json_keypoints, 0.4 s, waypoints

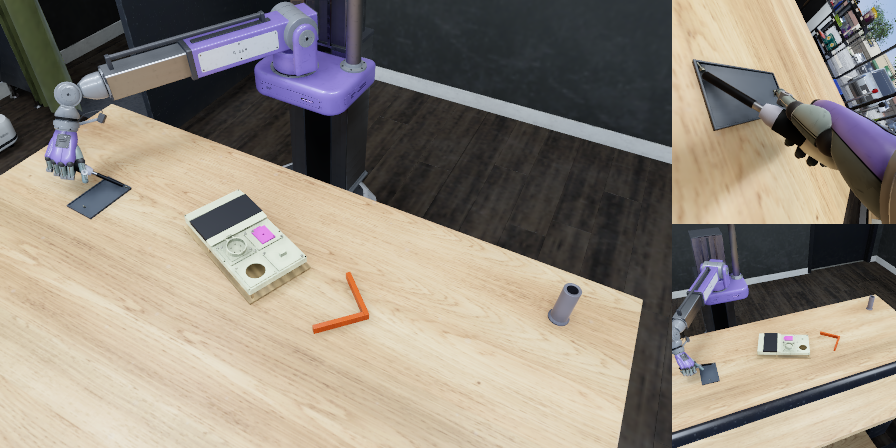R 757 -300 28, 7 -16 -98, 85 52 -2, 0, tips 65 96 79, 21 45 87, 5 37 82, -11 34 78, -28 41 73. Base. Camera 1405 922 1021, -62 -34 -71, -50 87 1
{"arm": {"points": [748.7, -281.0, 146.4, 748.6, -305.4, 28.4, 765.7, -295.0, 28.0], "thumb": [65.4, 95.7, 78.9], "index": [21.4, 44.7, 87.2], "middle": [5.3, 36.8, 82.4], "ring": [-10.9, 34.3, 77.8], "little": [-28.2, 40.8, 73.4]}, "base": [0.0, 0.0, 0.000]}

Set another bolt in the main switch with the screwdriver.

{"arm": {"points": [746.6, -275.1, 144.5, 746.7, -299.7, 26.6, 763.7, -289.2, 26.1], "thumb": [64.9, 95.9, 79.5], "index": [21.4, 42.6, 83.1], "middle": [5.3, 36.4, 77.7], "ring": [-10.9, 34.4, 74.6], "little": [-28.3, 40.5, 72.0]}}
